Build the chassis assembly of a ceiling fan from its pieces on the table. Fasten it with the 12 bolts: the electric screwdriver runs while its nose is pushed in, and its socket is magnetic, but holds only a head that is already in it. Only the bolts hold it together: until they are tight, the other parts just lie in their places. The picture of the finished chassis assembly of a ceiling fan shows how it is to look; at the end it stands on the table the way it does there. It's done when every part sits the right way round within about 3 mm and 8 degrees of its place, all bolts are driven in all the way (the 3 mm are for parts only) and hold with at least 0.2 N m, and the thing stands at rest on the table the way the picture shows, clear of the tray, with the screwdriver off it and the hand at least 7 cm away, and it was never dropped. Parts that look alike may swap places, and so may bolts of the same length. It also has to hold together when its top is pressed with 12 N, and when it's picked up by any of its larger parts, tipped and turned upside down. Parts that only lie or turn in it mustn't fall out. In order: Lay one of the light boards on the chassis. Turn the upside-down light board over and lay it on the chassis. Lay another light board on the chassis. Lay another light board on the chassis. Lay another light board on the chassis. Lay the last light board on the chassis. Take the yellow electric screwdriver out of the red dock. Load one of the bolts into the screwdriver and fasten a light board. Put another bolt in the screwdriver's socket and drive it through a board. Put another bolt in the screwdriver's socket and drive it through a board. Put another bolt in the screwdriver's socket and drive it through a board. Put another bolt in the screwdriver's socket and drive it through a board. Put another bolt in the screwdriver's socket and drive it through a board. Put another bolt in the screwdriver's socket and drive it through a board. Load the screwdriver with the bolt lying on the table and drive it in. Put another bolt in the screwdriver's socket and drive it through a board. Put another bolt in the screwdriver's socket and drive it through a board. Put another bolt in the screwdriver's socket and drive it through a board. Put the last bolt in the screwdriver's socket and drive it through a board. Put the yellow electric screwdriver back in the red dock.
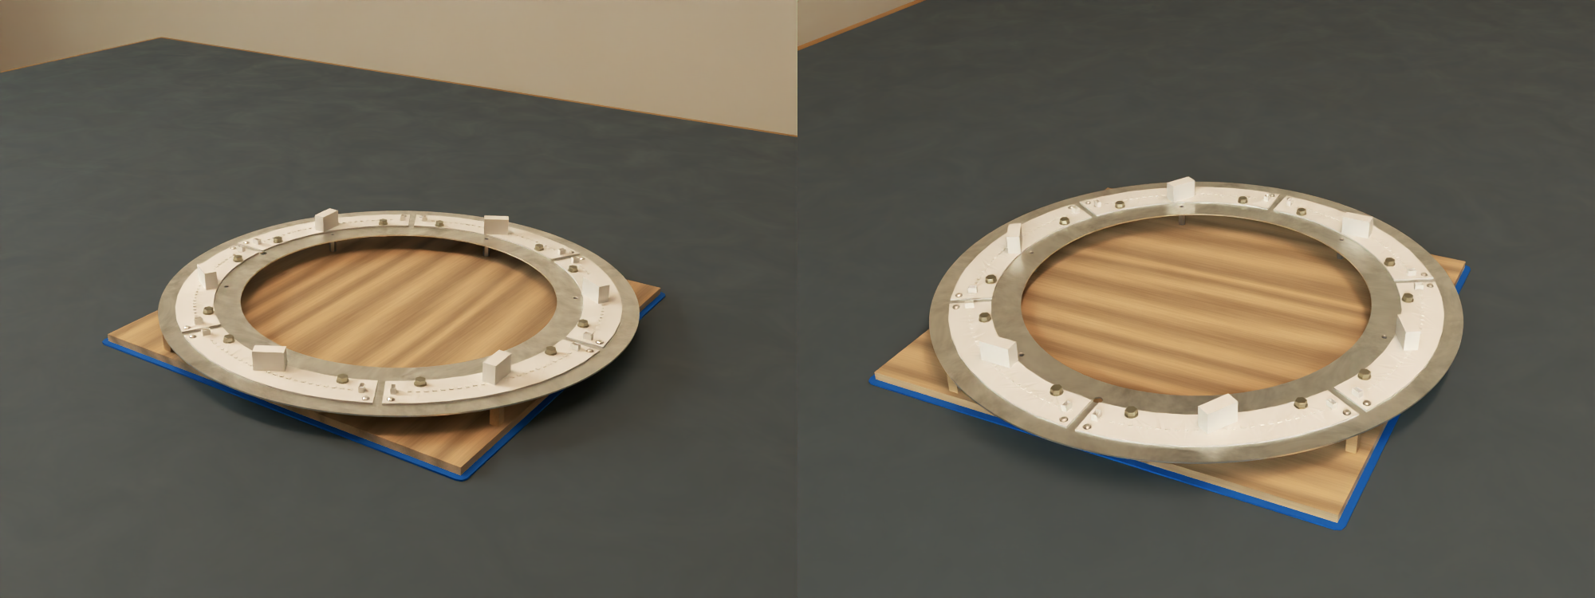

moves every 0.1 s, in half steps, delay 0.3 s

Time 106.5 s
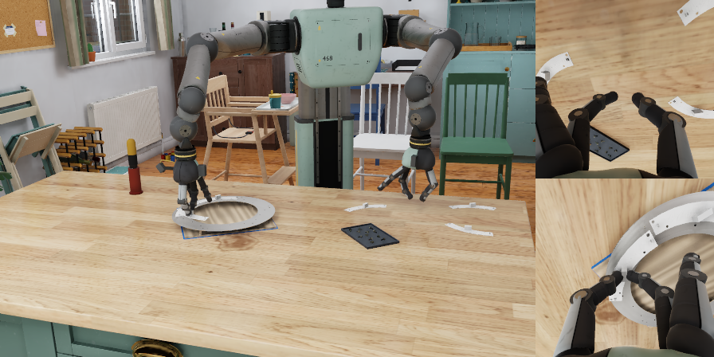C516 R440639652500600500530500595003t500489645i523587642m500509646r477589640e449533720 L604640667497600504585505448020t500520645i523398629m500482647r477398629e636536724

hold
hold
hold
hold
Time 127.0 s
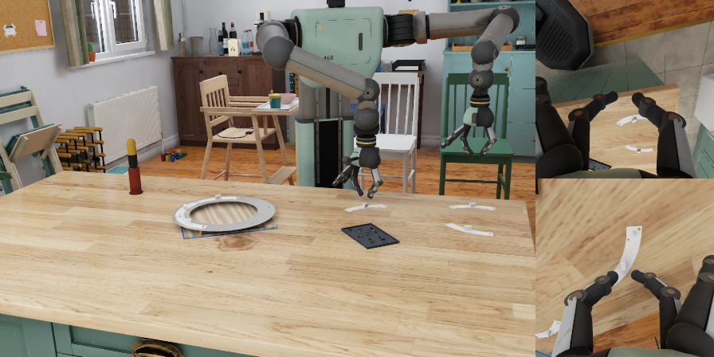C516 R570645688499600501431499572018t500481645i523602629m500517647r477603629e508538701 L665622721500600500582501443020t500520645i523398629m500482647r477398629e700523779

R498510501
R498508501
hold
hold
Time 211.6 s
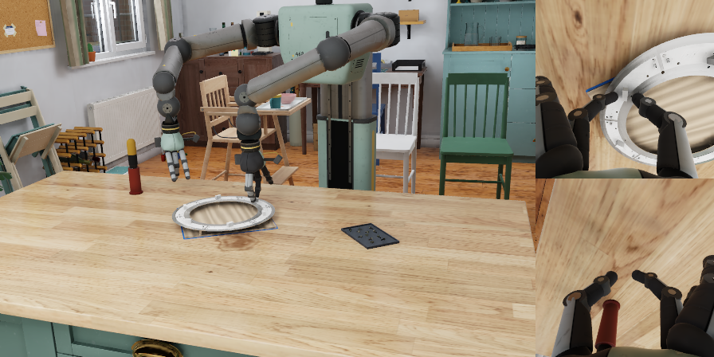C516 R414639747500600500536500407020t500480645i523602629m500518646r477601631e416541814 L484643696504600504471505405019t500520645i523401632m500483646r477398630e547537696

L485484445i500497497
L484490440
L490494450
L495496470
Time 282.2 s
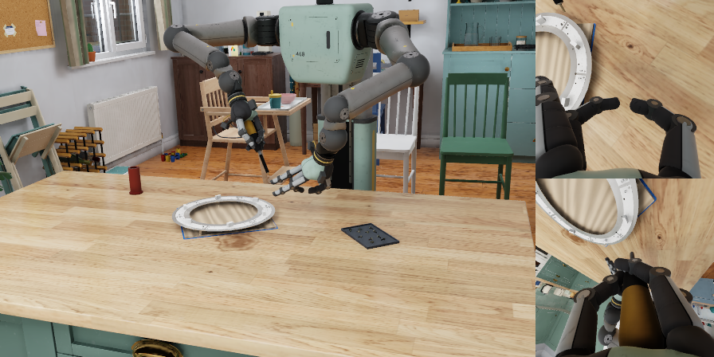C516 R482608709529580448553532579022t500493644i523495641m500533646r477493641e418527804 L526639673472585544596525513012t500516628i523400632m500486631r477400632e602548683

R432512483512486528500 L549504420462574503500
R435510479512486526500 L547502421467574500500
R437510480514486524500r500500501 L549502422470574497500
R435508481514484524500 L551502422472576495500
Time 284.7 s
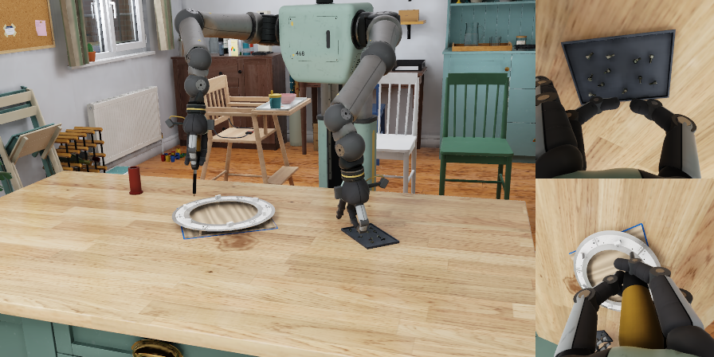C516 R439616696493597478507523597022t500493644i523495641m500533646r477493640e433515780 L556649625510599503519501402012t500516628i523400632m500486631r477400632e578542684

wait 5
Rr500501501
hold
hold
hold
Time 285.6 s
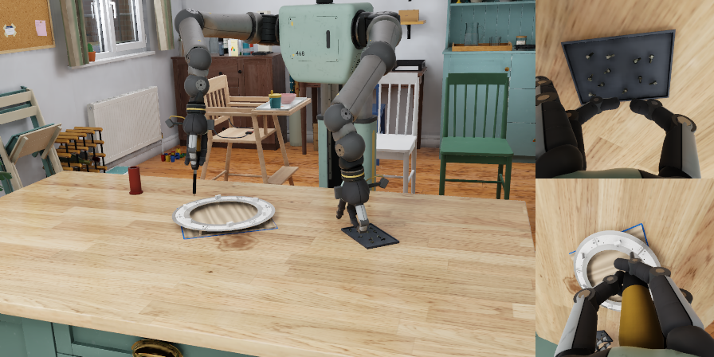C516 R439616696493597478507523597022t500493644i523495641m500533646r477493640e433515780 L556649625510599503519501402012t500516628i523400632m500486631r477400632e578542684

Rr500499500
hold
hold
hold
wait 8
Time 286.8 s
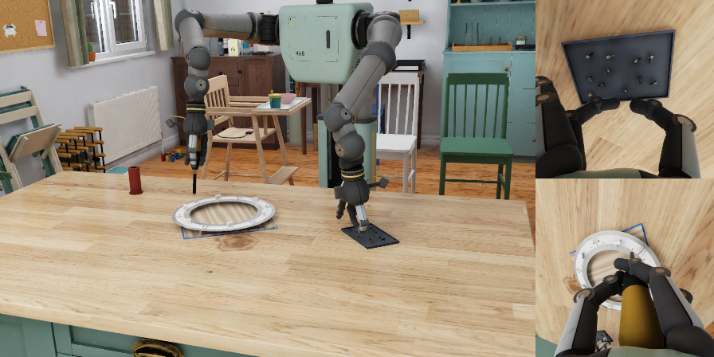C516 R439616696493597478507523597022t500493644i523495641m500533646r477493641e433515780 L556649625510599503519501402012t500516628i523400632m500486631r477400632e578542684

Rr500499499
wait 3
R500500502r500501500 L502500507
R500506502 L502506507
R498512501 L504514507
R496518499 L504520507500498500500
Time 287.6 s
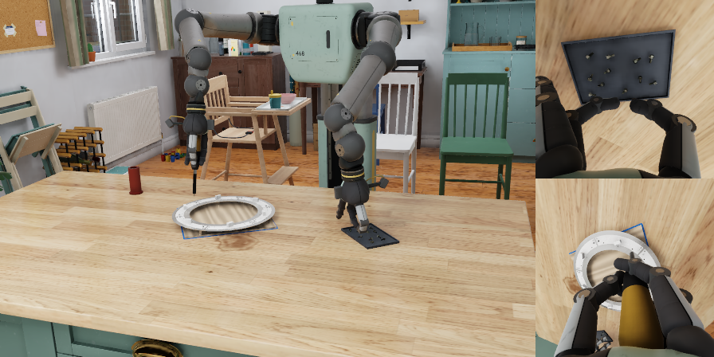C516 R439616696493597478507523597022t500493644i523495641m500533646r477492640e433515779 L556649625510599503519501402012t500516628i523400632m500486631r477400632e578542684

R498518500 L506520508
R500514500498500500500 L503514505
R500508500 L503508505
R500504502 L502504507i500497497r500497498
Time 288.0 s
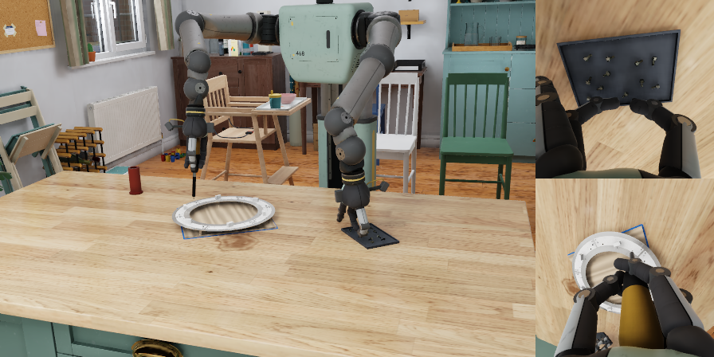C516 R439621695493597478507523597022t500493644i523495641m500533646r477493640e433518778 L556653625510599504520502402012t500516628i523400632m500486631r477400632e577545685

R501502502 L502500507t500496500m500504500
R501502502 Lm500505500
Lt500496501
Lt500497501i500497497m500504501
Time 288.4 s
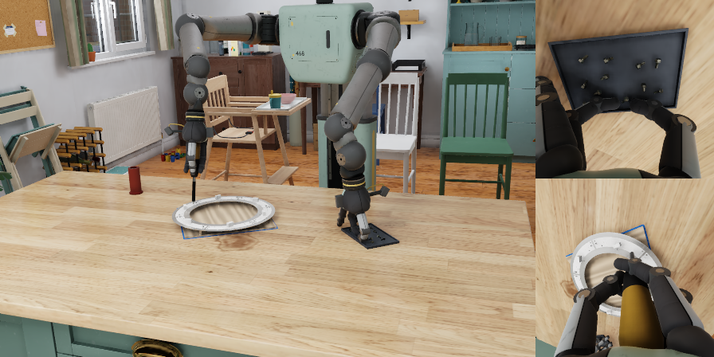C516 R438622695493597477507524597022t500493644i523495641m500533646r477493640e433519778 L556655625510599503520501402012t500516628i523400632m500486630r477399631e575547686

Lt500497501m500504501
Lt500497501m500504501
Lt500497500m500504500
Lt500496500
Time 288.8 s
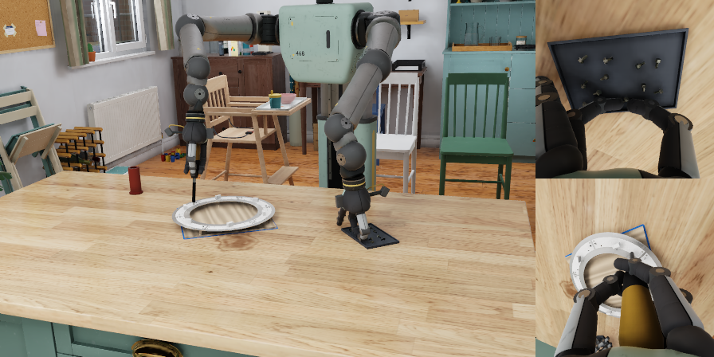C516 R439623695493597477507524597022t500493644i523495641m500533646r477493640e433519778 L556655625510599503520501402001t500511628i523401632m500492630r477398629e575547686

Lt500501500m500501500
R501498502 L502498507t500499499i500497498m500503498r500501501
L502496507t500498498i500501500m500507496r500506505
L503492505t500496498i500504503m500507496
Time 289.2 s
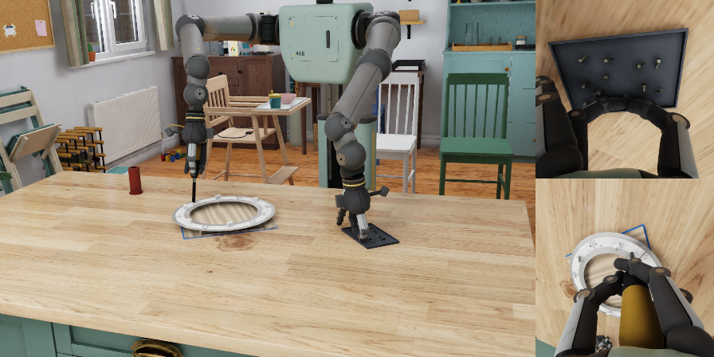C516 R439623695493597477507524597022t500493644i523495641m500533646r477493640e433519778 L556655625510599503520501402000t500509629i523401632m500494631r477398629e575547686

L503482505i500506505m500507496r500506505
L500472506i500506505r500506505
L502470507i500507505r500506505
L502474507i500506504r500507505
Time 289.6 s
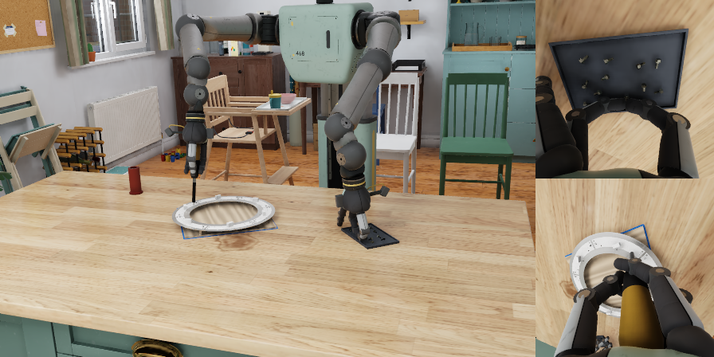C516 R439623695493597477507523597022t500493644i523495641m500533646r477493640e433519778 L557653625510599503520501402000t500509629i523403634m500495630r477403634e577546685

L503482505i500505503r500506504
L503490505i500506503
Li500506503r500504502
Li500506503r500504502
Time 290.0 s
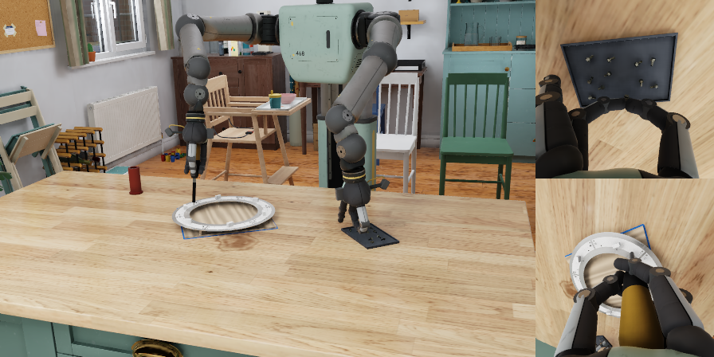C516 R439623695493597477507524597022t500493644i523495641m500533646r477493640e433519778 L557649625510599503520501402000t500509629i523411639m500495630r477410640e580541683

Rr500501501 Li500506503r500504502
Li500506503r500505502
Lr500505502
R500498506 Lr500505502
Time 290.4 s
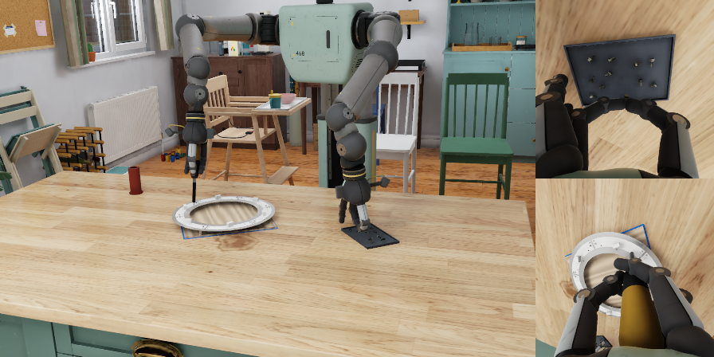C516 R439623695493597477507524597022t500493644i523495641m500533646r477493640e433519778 L557649625510599503520501402000t500509629i523418643m500495630r477415642e580541683

R502500507r500499500 Lr500504502
R502500507
R502498509e505498495
R502498509
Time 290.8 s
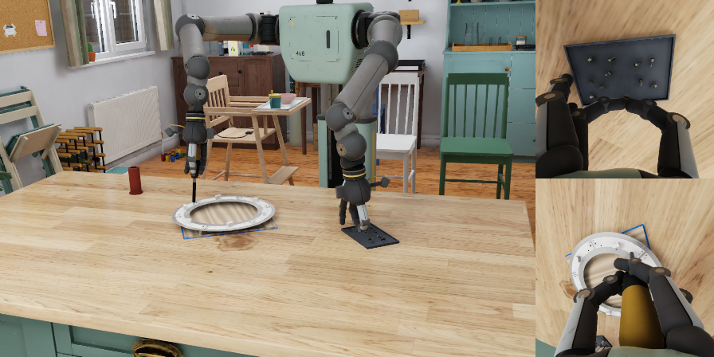C516 R439623695493597477507524597022t500493644i523495641m500533646r477493641e433519779 L557649625510599503520501402000t500509629i523422645m500495630r477421644e580541683

R500498502504500499500
R495496495512500495500
R493498488518500492500
R494498482518500492500
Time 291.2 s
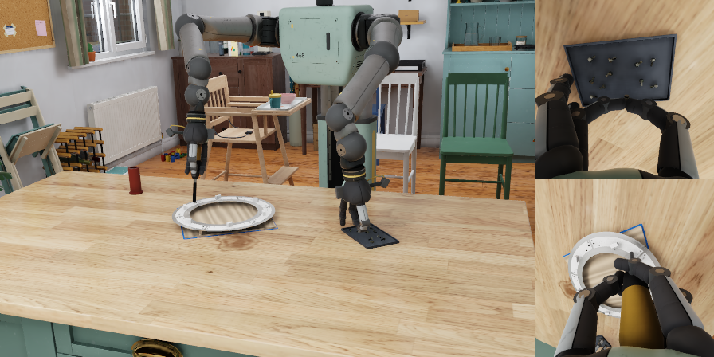C516 R439624696494598479507522597022t500493644i523495641m500533646r477493641e434519778 L557648625510599503520501402000t500509629i523422645m500495630r477423645e581541683

R494500482518500492500
R491500485518500492500 Lt500496497
R494494490514500495500
R499494496
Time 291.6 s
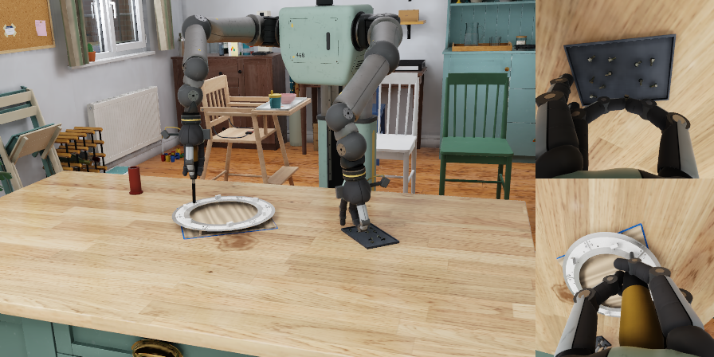C516 R437624692499600490508510599022t500493644i523495641m500533646r477493641e443521769 L557649625510599503520501402000t500509629i523422645m500495630r477423645e581541683

Rr500499499
R499498506
hold
hold
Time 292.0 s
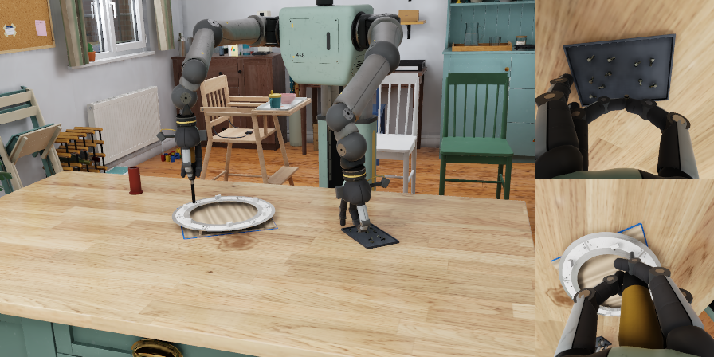C516 R437624690501600497508503600022t500493644i523495641m500533646r477493641e450524763 L557649625510599503520501402000t500509628i523422645m500495630r477423645e581541683

Rr500501500
hold
R501498504
R501504504
R501510504
R501512504
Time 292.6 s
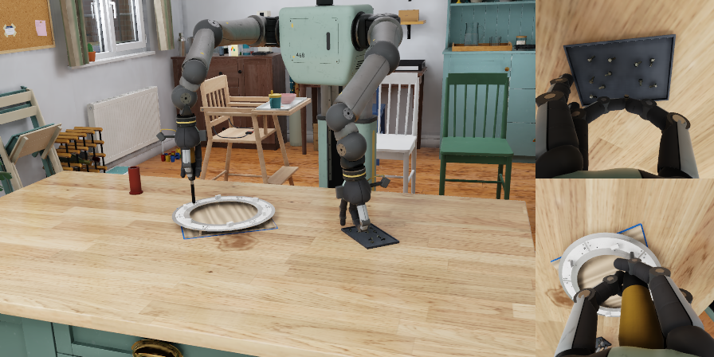C516 R437624690501600497508503600022t500493644i523495641m500533646r477493640e450524763 L557649625510599503520501402000t500509628i523422645m500495630r477423645e581541683

R501514504
R500512506
hold
R500512506
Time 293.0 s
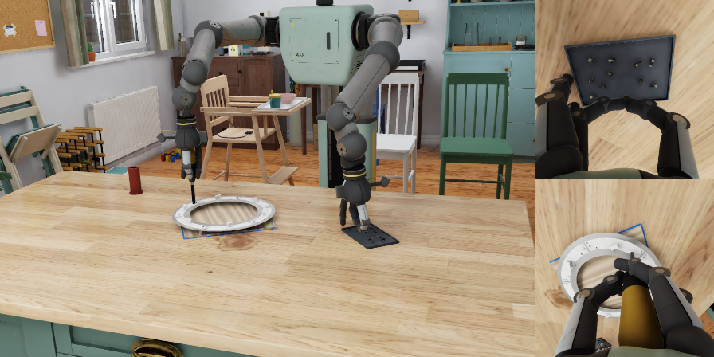C516 R437625690501600497508503600022t500494644i523495641m500533646r477493640e451525762 L557648626510599503520501402000t500509628i523422645m500495630r477423645e580541683

R500514506
R500514506
hold
R501514504
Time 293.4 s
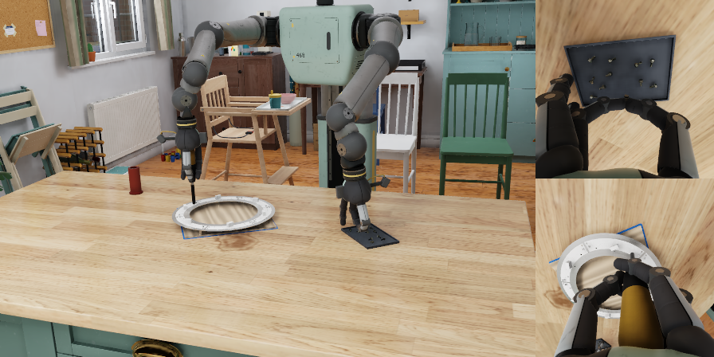C516 R437626690501600496508503600021t500494644i523495641m500533646r477493640e451526762 L557649626510599503520501402000t500509628i523422645m500495630r477423645e580541683

R501516504
hold
R502516507
hold
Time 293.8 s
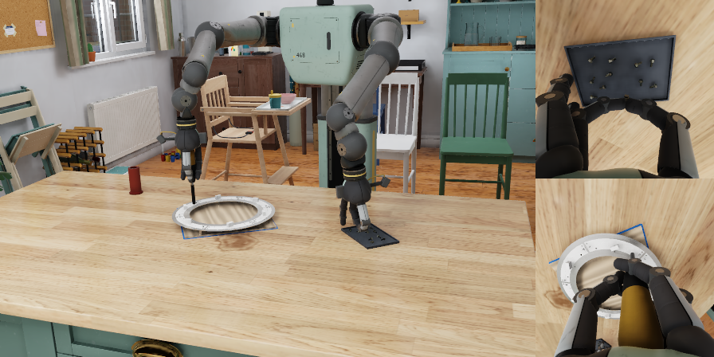C516 R437626690501600497508503600021t500494644i523495641m500533646r477493640e451526762 L557649626510599503520501402000t500509628i523422645m500495630r477423645e580541683

Rr500499500
hold
R502516509
hold
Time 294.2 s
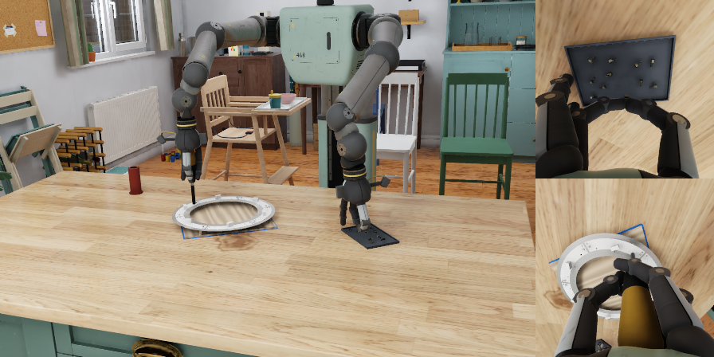C516 R437626690501600497508503600021t500494644i523495641m500533646r477493640e451526762 L557649626510599503520501402000t500509628i523422645m500495630r477423645e580541683

hold
R500516506
hold
hold
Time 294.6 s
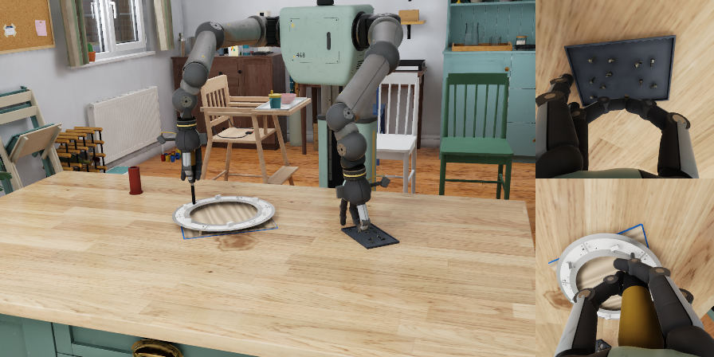C516 R437626690501600496508504600021t500494644i523494641m500533646r477492641e451526762 L557649626510599503520501402000t500509628i523422645m500495630r477423645e580541683

hold
R502516509
hold
R500516506
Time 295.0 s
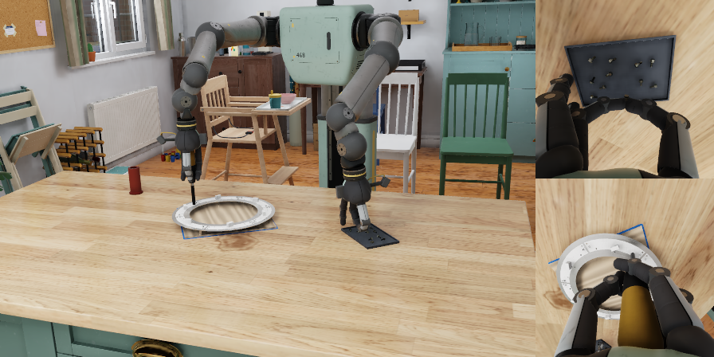C516 R437626690501600496508503600021t500494644i523495641m500533646r477492641e451526762 L557649626510599503520501402000t500509628i523422645m500495630r477423645e580541683

hold
hold
R500516508i500501501
hold
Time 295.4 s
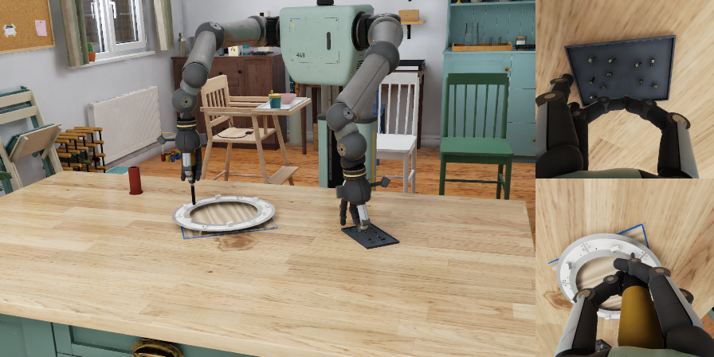C516 R437627690501600496508504600021t500494644i523494641m500533646r477492641e451527762 L557648626510599503520501402000t500509628i523422645m500495630r477423645e580541683

hold
hold
Ri500499499
hold
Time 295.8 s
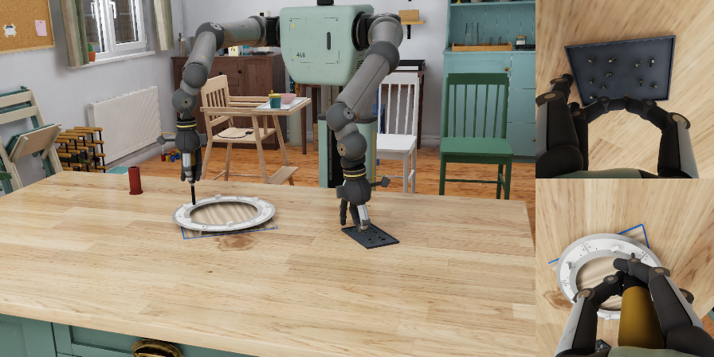C516 R437627690501600496508504600022t500494644i523494641m500533646r477492640e451527762 L557648626510599503520501402000t500509628i523422645m500495630r477423645e580541683

hold
Re510526494
hold
Ri500500501
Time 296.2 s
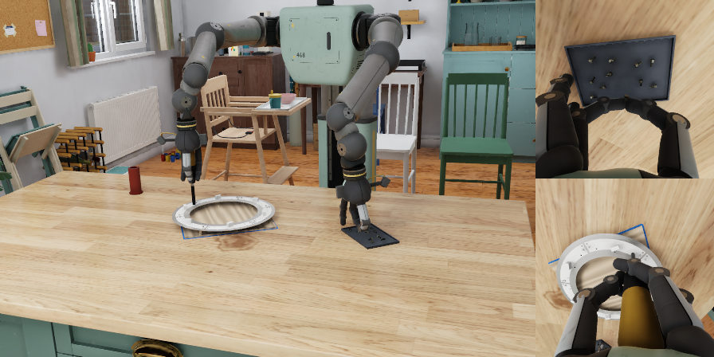C516 R437627690501600496508504600022t500494644i523494640m500533646r477492640e451527762 L557648626510599503520501402000t500509628i523422645m500495630r477423645e580541683

hold
Rt500523485i500499500m500478496
Ri500498499
R502516509
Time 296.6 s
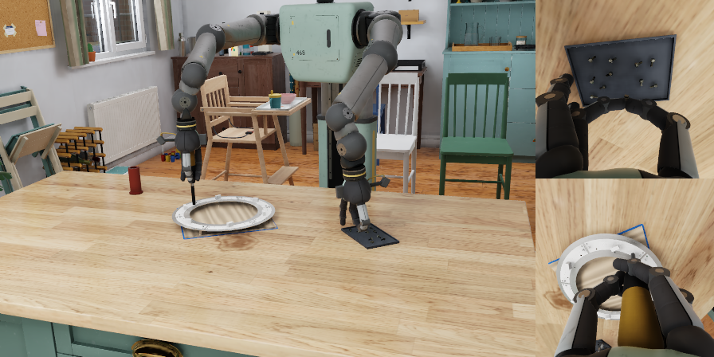C516 R437627690501600496508504600022t500494644i523494641m500533646r477492640e452528762 L557649626510599503520501402000t500509628i523422645m500495630r477423645e579541684

Rt500522486
Rm500477496
R501516511502500499500
hold
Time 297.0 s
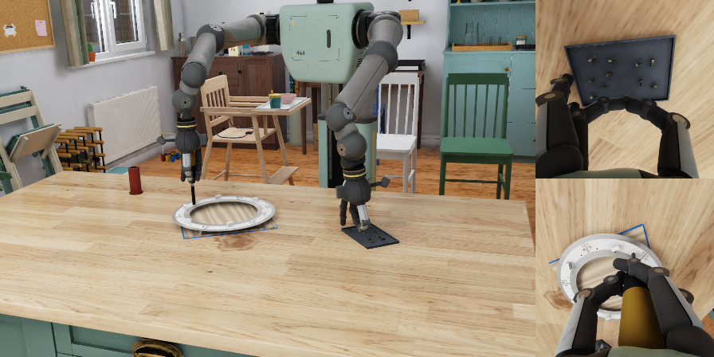C516 R437627689501600496508504600022t500495643i523494641m500534646r477492640e451528762 L557649625510599503520501402000t500509628i523422645m500495630r477423645e579541684

hold
Ri500498499
hold
Rt500521487m500476495
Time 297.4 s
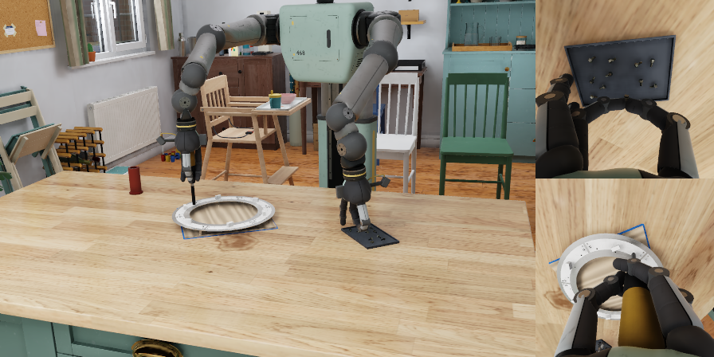C516 R437627689501600496508504600022t500495643i523494641m500534646r477492640e452528761 L557649625510599503520501402000t500509628i523422645m500495630r477423645e579541684

hold
hold
hold
hold
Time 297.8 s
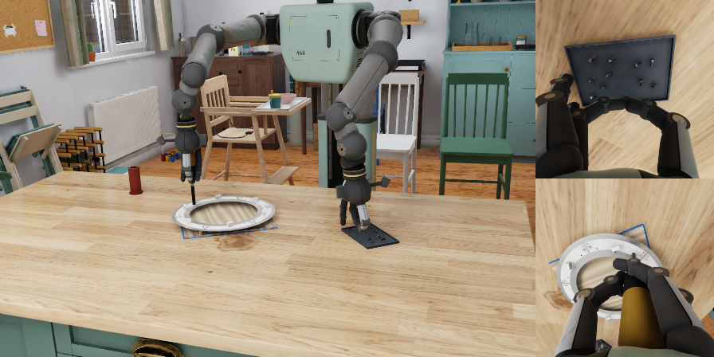C516 R437627689501600496508504600022t500495643i523494641m500534646r477492640e452528761 L557648625510599503520501402000t500509628i523422645m500495630r477423645e579541684

hold
hold
hold
Ri500498498
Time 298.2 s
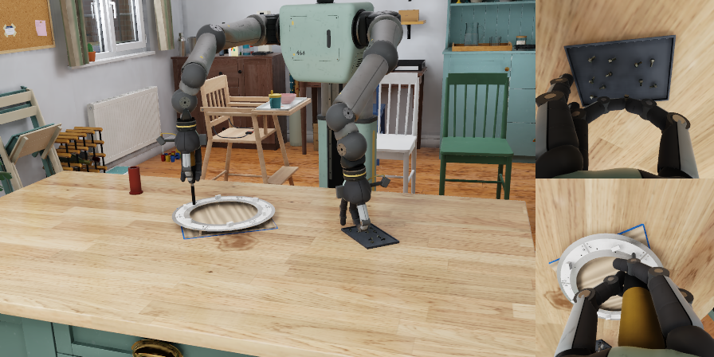C516 R437627689501600496508504600022t500495643i523494641m500534646r477492640e452528761 L557649625510599503520501402000t500509628i523422645m500495630r477423645e579541684

hold
hold
Ri500499500
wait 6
R501514511 L499492506
R501510511t500520488i500498499 L496486509
R503504511 L492480516501494502500
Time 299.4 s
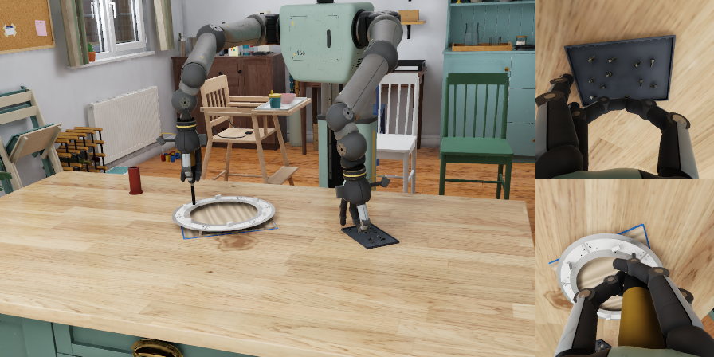C516 R437627689501600496508504600022t500495643i523494641m500534646r477492640e452528761 L557649625510599503520501402000t500509628i523422645m500495630r477423645e579541684

R503498511 L487476528505484503500
R507486512500498498500 L477474542511470507500
R515478514497496497500 L468478554516456510500
R534470521491490494500t500521487i500499499 L462486567524440512500
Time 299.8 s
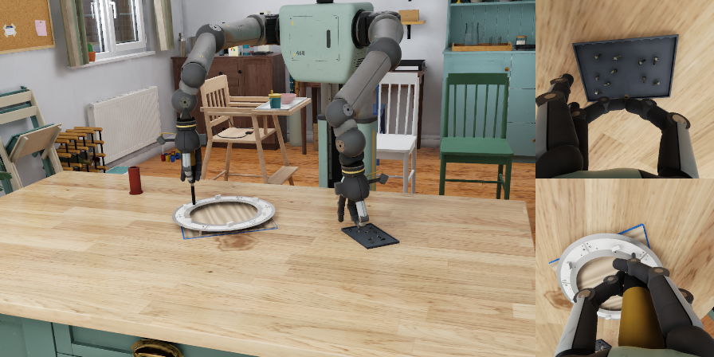C516 R437626689501600496508504600022t500495643i523493641m500534647r477492640e451527762 L555645628508600506525503403000t500509628i523422645m500495630r477423645e583538682

R553464526486484488500 L458492578532428512500
R571468528481478487500 L457496582539424510500
R585474530475474485500e438486565 L452502583544422507500m500506497e503534505
R589478531471472484500 L453504581549424500500e499530504
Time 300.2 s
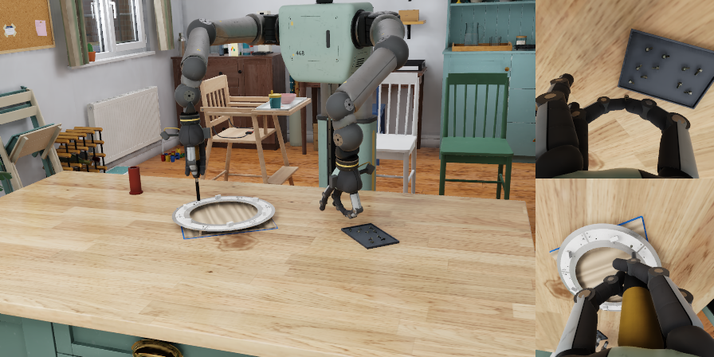C516 R445620693507599488499512599022t500495643i523493640m500534647r477492640e441522770 L545642643491596526567525430000t500509628i523422645m500495630r477423645e588539682

R591478533469472486500 L452502583552428497500e497528505
R593476534468472488500t500520488 L452500583556432491500m500507496e492534508
R596474535466472487500m500475494 L454502583561434488500
R598482537466472489500 L452506585564438485500e484548515
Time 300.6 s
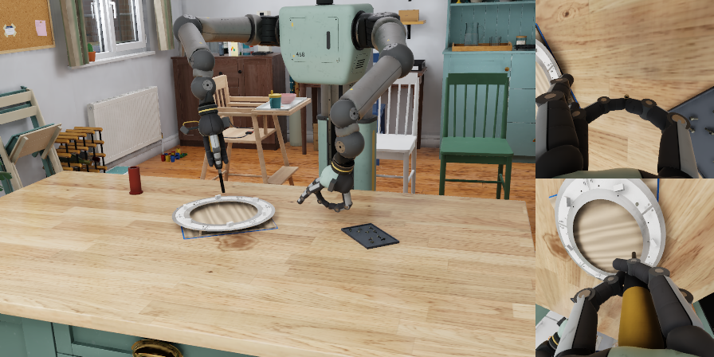C516 R463616698519594472483531594022t500495643i523493640m500535647r477492640e428521785 L535642658474585545590539480000t500509628i523422645m500495630r477423645e591545682

R593480534465474491500 L450500582562444483500e486542515
R591482531465476491500 L453490579558456482500e495538513
R587484530465478493500 L459480572551466484500
R575488523470482497500 L467474558536476488500
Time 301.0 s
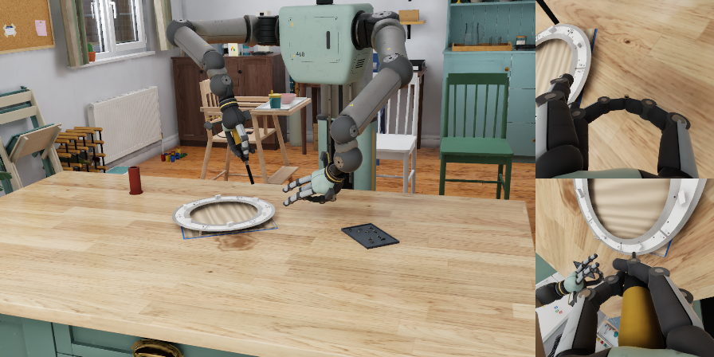C516 R483611705533583455468555577022t500495643i523493640m500535647r477492640e421524796 L524642676457564564590524537000t500509628i523422645m500495630r477423645e590553685

R560492515476486496500e499524506 L476474546523486491500
R539498508486492497500 L486482530511494497500e507508504
R522502502492496498500 L489492518
R510502501
